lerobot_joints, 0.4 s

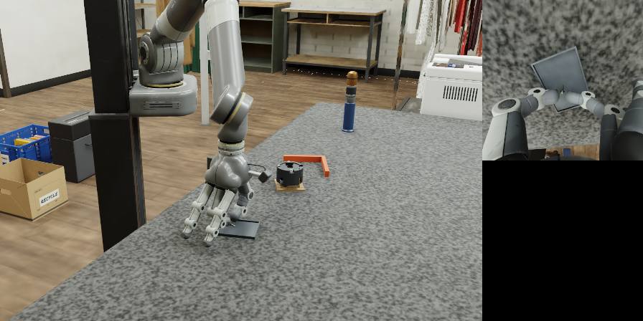R joints 58 46 -17 98 7 45 34, 247 -545 774, -1 -2 -100, -63 -77 2, 10, tips 0 -18 158, 30 123 158, 0 16 160, -30 124 157. Torso joints 706. Base. Camera 195 -1605 1339, 7 93 -36, 100 -7 0
{"j1.pos": 57.7, "j2.pos": 46.3, "j3.pos": -17.1, "j4.pos": 97.5, "j5.pos": 6.7, "j6.pos": 44.6, "j7.pos": 33.6, "grip.pos": 7, "thumb_x.pos": 0.0, "thumb_y.pos": -17.9, "thumb_z.pos": 158.2, "index_x.pos": 30.3, "index_y.pos": 123.4, "index_z.pos": 157.7, "middle_x.pos": 0.0, "middle_y.pos": 15.7, "middle_z.pos": 160.1, "ring_x.pos": -30.3, "ring_y.pos": 124.2, "ring_z.pos": 157.4, "t1.pos": 706.4, "forward.pos": 0.0, "left.pos": 0.0, "turn_left.pos": 0.0}

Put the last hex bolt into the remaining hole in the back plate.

{"j1.pos": 57.3, "j2.pos": 45.1, "j3.pos": -17.5, "j4.pos": 97.7, "j5.pos": 6.0, "j6.pos": 45.9, "j7.pos": 33.4, "grip.pos": 7, "thumb_x.pos": 0.0, "thumb_y.pos": -17.6, "thumb_z.pos": 158.3, "index_x.pos": 30.3, "index_y.pos": 124.4, "index_z.pos": 156.7, "middle_x.pos": 0.0, "middle_y.pos": 15.8, "middle_z.pos": 160.1, "ring_x.pos": -30.3, "ring_y.pos": 124.1, "ring_z.pos": 157.5, "t1.pos": 706.4, "forward.pos": 0.0, "left.pos": 0.0, "turn_left.pos": 0.0}
